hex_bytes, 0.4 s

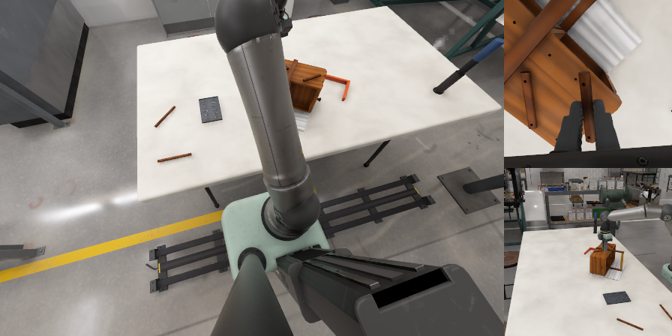R 66 424 653, -1 100 -1, -87 -1 -49, 11. Base. Camera 628, 0 91 40, 100 0 0

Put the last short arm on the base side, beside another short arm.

7A77408B48027ED8E6E8B800800800
